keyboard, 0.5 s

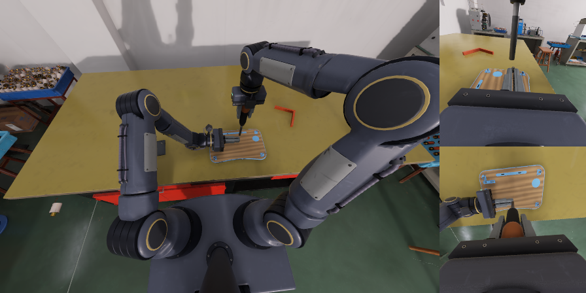R 98 443 412, -1 100 1, 100 1 9, 34. L 88 616 407, 99 9 9, 9 -1 -100, 3. Base. Camera 718, 0 86 51, 100 0 0

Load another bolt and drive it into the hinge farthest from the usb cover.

R> a1 f13 s5 x10 L> z3
